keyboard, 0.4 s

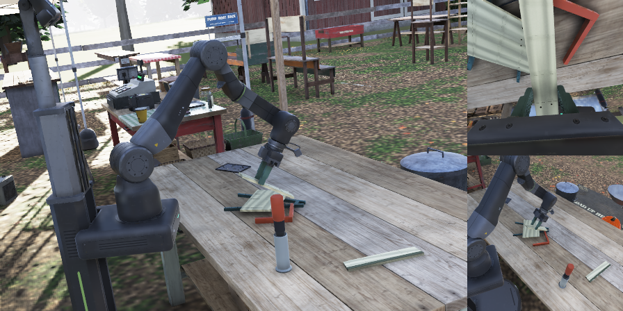R 27 601 1778, -52 85 -11, 21 0 -98, 44. Base. Camera 740, -3 27 96, 99 11 0

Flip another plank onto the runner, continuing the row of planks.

> a21 f18 w24 i3 q14 l8 x3
